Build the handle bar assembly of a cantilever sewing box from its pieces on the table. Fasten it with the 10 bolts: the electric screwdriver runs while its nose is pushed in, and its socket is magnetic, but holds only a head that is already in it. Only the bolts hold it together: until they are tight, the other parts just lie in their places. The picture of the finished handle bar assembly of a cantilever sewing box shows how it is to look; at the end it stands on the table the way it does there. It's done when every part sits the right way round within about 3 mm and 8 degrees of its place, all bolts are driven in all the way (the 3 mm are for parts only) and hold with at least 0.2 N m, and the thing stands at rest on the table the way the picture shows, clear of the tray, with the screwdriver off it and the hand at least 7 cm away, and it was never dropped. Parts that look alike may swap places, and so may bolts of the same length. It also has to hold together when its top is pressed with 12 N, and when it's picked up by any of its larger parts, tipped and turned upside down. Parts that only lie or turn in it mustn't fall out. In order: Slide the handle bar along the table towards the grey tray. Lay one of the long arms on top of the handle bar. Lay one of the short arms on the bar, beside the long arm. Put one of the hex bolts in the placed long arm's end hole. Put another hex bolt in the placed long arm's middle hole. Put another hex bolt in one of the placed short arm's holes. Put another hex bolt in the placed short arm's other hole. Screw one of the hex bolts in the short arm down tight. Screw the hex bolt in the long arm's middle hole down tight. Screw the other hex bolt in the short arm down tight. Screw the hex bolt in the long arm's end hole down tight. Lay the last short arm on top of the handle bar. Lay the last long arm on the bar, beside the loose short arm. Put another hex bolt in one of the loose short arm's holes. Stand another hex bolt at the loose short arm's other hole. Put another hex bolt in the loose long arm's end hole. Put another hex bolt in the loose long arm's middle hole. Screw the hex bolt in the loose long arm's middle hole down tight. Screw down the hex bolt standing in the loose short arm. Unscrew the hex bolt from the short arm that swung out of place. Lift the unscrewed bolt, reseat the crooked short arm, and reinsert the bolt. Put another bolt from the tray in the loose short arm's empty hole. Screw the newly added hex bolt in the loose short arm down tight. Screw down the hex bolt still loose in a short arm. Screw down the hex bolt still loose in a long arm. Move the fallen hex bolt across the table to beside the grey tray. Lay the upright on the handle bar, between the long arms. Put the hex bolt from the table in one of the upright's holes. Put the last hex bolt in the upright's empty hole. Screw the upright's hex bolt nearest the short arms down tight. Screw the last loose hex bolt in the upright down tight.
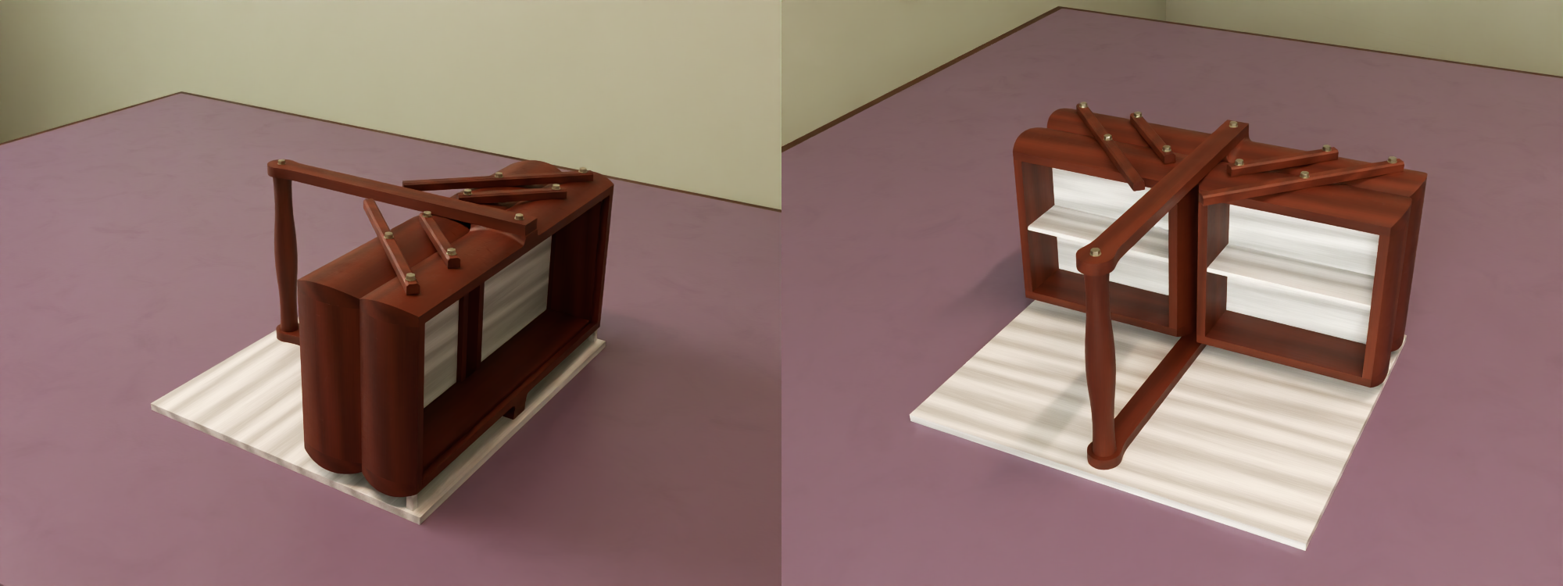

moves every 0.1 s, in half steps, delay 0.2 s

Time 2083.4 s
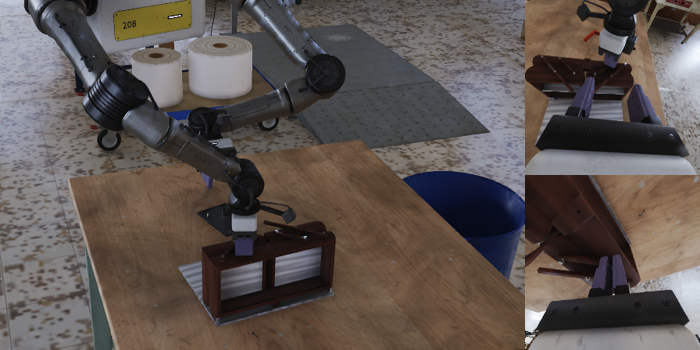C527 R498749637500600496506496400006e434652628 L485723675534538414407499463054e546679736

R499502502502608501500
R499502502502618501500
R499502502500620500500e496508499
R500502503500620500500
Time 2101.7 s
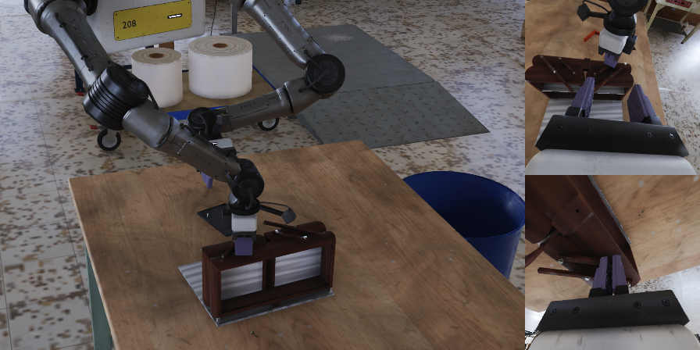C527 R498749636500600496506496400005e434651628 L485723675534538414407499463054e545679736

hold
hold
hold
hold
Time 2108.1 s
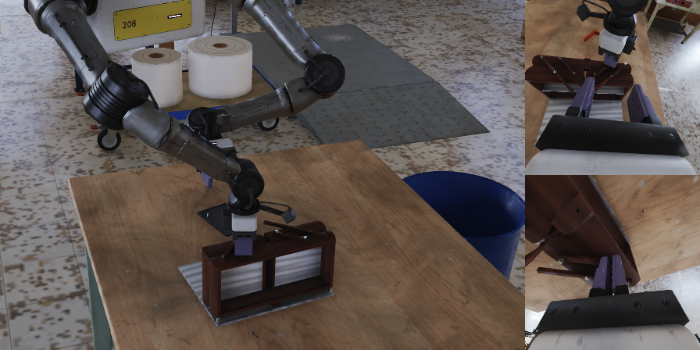C527 R498749636500600496506496400005e434651628 L485723675535538414407499462054e545679736

R493514502 L495536439500466500500
R492518503 L495534445500470500500
R490524502 L493530457500476500500
R489528504 L495522469500482500500
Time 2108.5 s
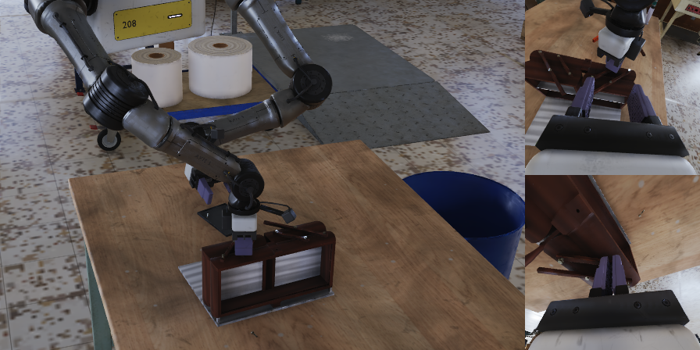C527 R498749636500600496506496400005e434651628 L484729663552537423418499443054e531687729

R488532505 L495514482500488500500
R486534504500518503500 L495508490500492500500
R486536504500554503500e501522508
R486536504500580503500
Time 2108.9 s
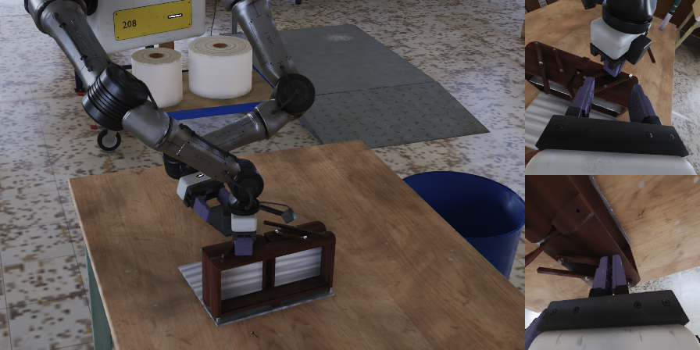C527 R498749636501600496505496400005e434652628 L484733656562537430425499434054e524689726

R486536504500588503500 L499500504
R486536504502582501500
R485536505499570502500e498522511
R485536505499552502500
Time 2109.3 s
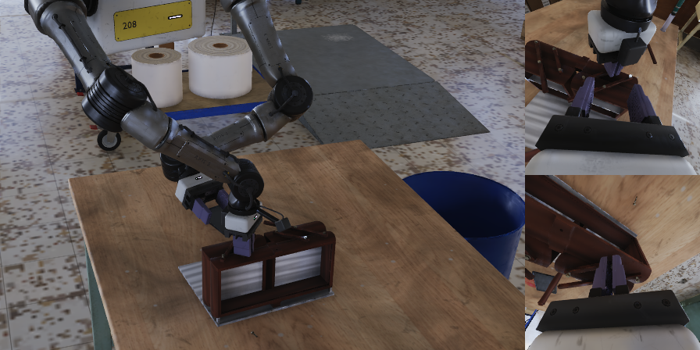C527 R497749637498600497452497413005e433653627 L484734656562537431426499433054e524690726

R485536505500534503500
R485536505500520503500
R485536505500510503500
hold
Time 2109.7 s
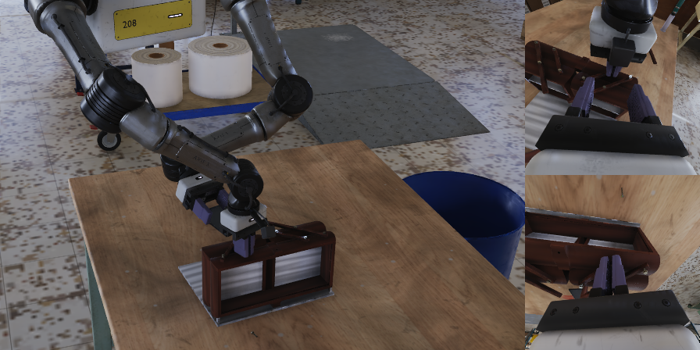C527 R497749638498600498425497434005e433653628 L484734656562537431426499433054e524689726

hold
hold
hold
R483536507 L497502503
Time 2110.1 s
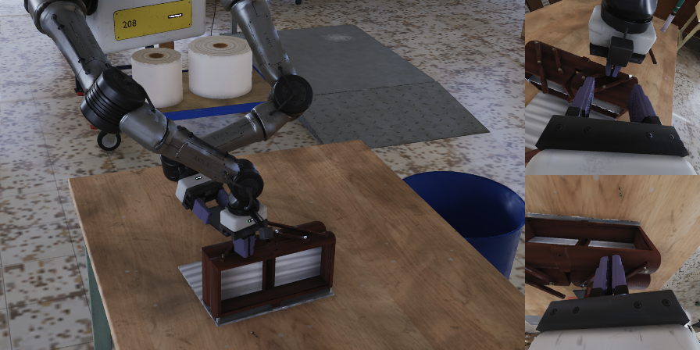C527 R497749638498600498425497434005e433653628 L484734656562537431426499433054e524689726

R483538507 L503504497
R481540507 L508508488
R479542508 L514512481
R479544508 L520516477
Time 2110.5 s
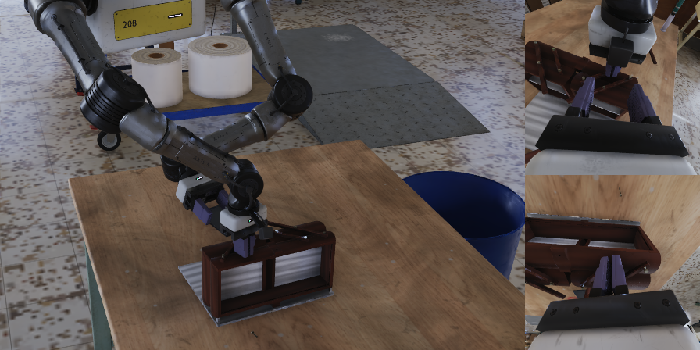C527 R497749638498600498425497434005e433653628 L485734655562537431426499433054e524689725

L521518476
L521516476
L520516477e505490486
L519516479
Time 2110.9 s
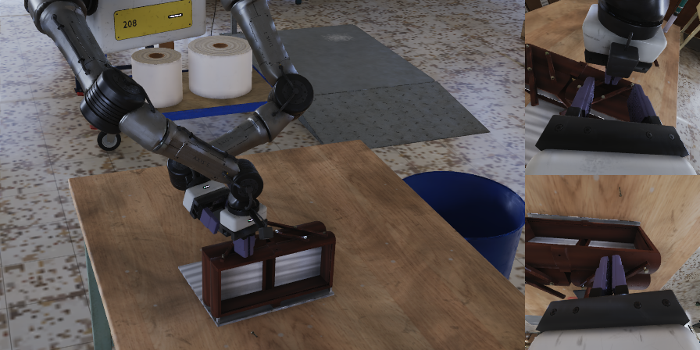C527 R497749638498600498425497434005e432653628 L490737648562537431426499433054e524688724

L513512485
L508510491
L504510495
L503508497502500501460
